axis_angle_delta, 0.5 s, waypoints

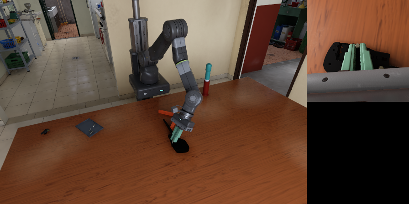R 702 -84 45, 19 -53 -83, -97 -25 -5, 8. Base. Camera 1305 -374 703, -80 25 -55, 33 94 -4

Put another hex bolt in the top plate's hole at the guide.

position: -0.1 -0.2 -0.1; gripper: 0.0
base: 0.0 0.0 0.0
